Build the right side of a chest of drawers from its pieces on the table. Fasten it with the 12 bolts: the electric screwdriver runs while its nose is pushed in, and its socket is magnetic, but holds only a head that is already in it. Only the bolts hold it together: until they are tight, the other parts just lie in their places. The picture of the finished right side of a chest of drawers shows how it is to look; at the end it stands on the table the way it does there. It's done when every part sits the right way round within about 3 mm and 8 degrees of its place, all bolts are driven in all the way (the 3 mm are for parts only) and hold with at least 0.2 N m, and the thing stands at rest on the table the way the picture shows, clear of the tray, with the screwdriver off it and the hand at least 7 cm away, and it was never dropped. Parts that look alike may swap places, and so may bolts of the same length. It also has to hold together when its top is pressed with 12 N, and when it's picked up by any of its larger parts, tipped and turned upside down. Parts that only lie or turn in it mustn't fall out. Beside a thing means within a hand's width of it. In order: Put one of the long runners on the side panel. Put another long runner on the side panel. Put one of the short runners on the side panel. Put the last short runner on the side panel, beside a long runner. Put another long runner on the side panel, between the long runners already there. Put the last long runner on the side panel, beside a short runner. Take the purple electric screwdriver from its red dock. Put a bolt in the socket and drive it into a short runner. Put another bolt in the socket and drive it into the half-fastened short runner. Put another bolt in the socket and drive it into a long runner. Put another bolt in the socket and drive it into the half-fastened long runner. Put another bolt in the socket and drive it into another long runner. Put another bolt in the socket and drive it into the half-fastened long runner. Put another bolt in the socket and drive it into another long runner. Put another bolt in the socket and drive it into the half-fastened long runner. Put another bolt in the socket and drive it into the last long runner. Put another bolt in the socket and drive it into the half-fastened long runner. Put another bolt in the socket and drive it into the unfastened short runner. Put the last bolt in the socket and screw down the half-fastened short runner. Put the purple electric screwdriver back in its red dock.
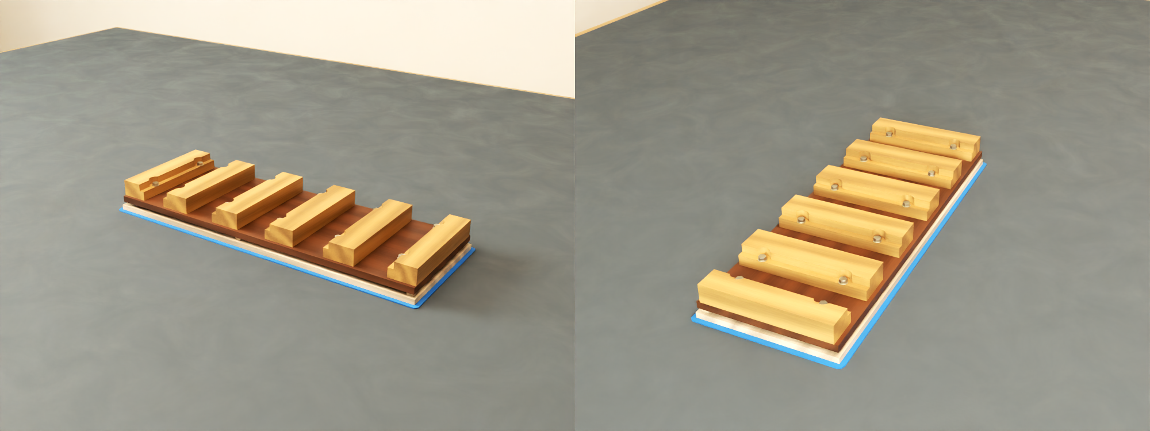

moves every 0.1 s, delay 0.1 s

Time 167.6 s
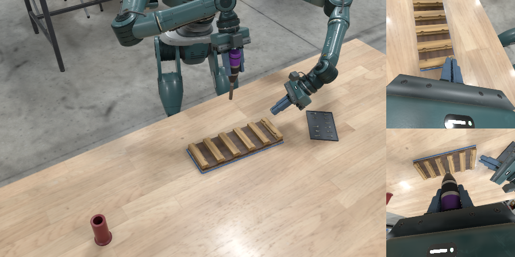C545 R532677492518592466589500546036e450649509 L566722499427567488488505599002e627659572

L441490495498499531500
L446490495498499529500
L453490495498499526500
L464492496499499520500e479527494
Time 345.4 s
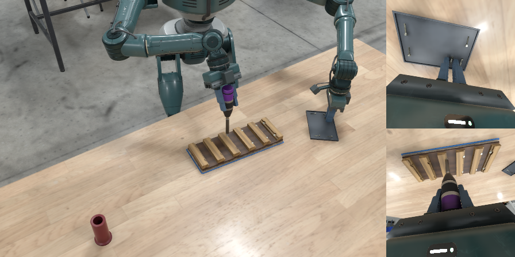C545 R529701479526588460584500554036e440663511 L624739509500600498514502599010e631659579

R502500497503500502500
R504500495504500503500
R504500494505500503500
R504499495504500503500
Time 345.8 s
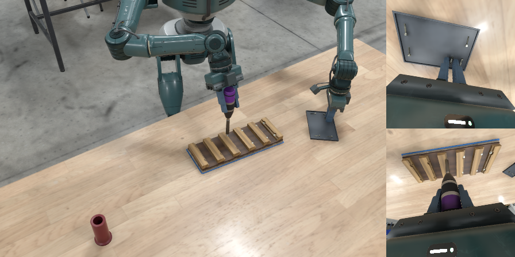C545 R530702478523590464584500554036e443663511 L624739509500600498514502599010e631659579

R502499498502500501500
hold
hold
hold
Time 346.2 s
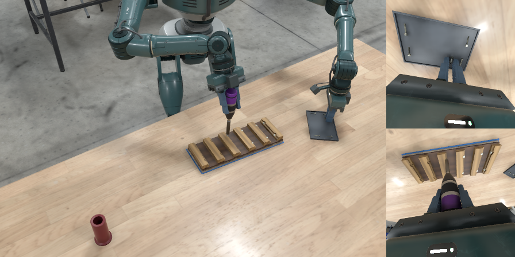C545 R531702477522592466585500553036e445662511 L624739509500600498514502599010e631659579

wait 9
R501500500 L500501500500500500497
R501501500
R500502500
R500503500 L500501499500500500497
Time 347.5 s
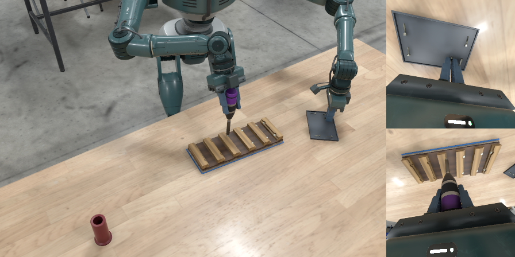C545 R531702477522592466585500553036e446662511 L624739509500600499514501599005e631659579

R500503500
R500504500
R500504500
R500505500
